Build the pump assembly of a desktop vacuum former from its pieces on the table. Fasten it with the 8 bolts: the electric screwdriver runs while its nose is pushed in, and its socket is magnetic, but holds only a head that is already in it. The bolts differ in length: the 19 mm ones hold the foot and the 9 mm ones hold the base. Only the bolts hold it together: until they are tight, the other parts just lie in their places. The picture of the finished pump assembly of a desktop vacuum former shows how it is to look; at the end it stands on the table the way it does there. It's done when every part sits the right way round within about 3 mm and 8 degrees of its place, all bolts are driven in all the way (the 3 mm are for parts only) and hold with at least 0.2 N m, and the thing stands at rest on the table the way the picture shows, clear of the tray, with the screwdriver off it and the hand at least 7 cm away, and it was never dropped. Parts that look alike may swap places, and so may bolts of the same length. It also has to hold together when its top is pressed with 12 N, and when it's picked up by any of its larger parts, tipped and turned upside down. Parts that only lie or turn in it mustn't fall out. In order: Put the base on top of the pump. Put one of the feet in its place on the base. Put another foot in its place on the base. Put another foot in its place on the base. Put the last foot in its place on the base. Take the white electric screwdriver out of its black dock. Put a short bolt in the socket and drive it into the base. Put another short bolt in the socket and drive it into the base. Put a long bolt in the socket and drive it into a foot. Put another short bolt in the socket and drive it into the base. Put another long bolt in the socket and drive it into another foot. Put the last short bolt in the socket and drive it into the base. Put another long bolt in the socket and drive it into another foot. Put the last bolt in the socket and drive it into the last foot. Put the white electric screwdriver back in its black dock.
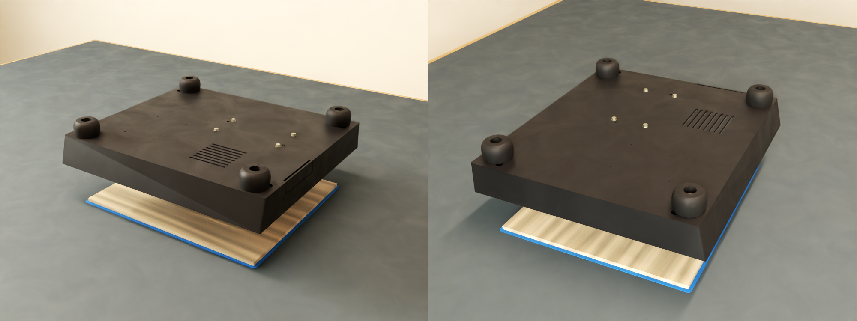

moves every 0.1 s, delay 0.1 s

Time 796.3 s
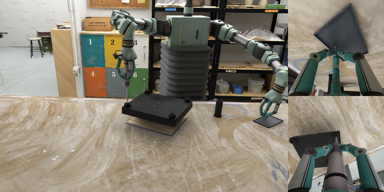C522 R480590543497600495458504591023t500482647i517510646m482511646e464525615 L677649559473596501545513412009t500512646i511494646m489494647e687573627

Rt502529482 L500506502
Rt502529483
Rt502529483 L500502503
Rt502529483 Lt500501501
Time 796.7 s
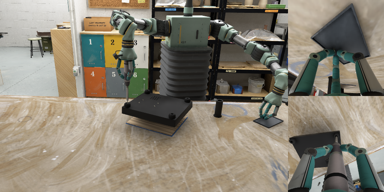C522 R480590543497600495458504591023t500482647i517510646m482511646e464525615 L677652559473596500544513411008t500512646i511493646m489494647e685575626

Rt502529482
Rt502529482 Lt500502501
Rt502529482 Li501501501
Rt502529483
Rt502529483 Lt500503502
Rt502529482
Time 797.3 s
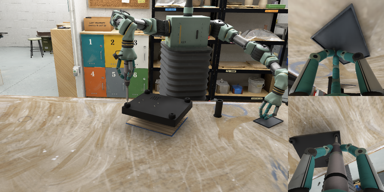C522 R480590543497600495458504591023t500482647i517510646m482511646e464525615 L677652559473596500545513411008t500511646i510494646m489494647e685575626

Rt502529482 Lt500503502
Rt502529482
Rt502529483 Lt500504502i502501501
Rt502529483
Rt502529482
Rt502529482 Li503501501
Rt502529482 Lt500505502
Rt502529482
Rt502529482
Rt502529482
Rt502529482 Lt500505502i504500501
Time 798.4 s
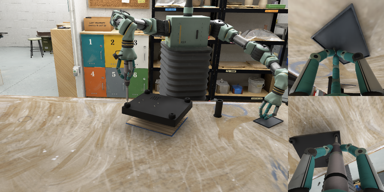C522 R480590543497600495458504591023t500482647i517510646m482511646e464525615 L677652559473596500545513411008t500512646i510494647m489494647e685575626

Rt502529482
Rt502529482
Rt502529482 Lt500506502i504500501
Rt502529482
Rt502529482
Rt502529482 Li503499501
Rt502529482
Rt502529482
Rt502529482 Lt500506503i503499501
Rt502529482
Rt502529482 Lt500502502i501500501m502501500
R501501499t502529482 Lt500497501i497501501m504503500
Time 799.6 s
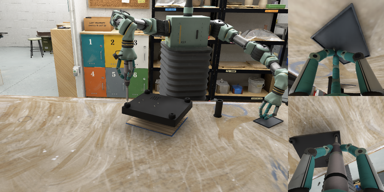C522 R480590543497600495458504591023t500482647i517510646m482511646e464525615 L677652559473596500545513411009t500512646i511494646m489494647e685575626

R500505497t502529482 Lt500496501m505503500
R500506498t502529482 Lt500495500i496502500m505503500
Rt502529482 Lt500495500i495503500m504502500
R501499502t502529483
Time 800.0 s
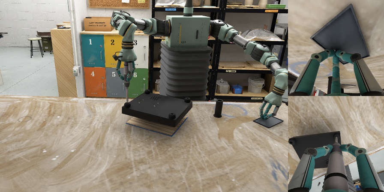C522 R479592542497600495458503591023t500482647i517510646m482511646e464526614 L677652559473596500545513411001t500508647i508495647m493496647e685575626

Rt502529483 Lt500489494i487508491m515509490
R502497503t502529482 Lt500477485i472517477m530518475
Rt502529482 Lt500467474i463522460m539523458
Rt502529482
